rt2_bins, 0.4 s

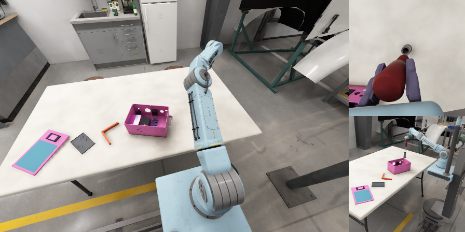R 786 -263 1053, 43 -7 -90, -15 -99 0, 34. Base. Camera 15 165 1567, 61 -16 -78, -25 -97 0

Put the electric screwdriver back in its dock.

0 133 130 123 128 127 127 254 128 128 128
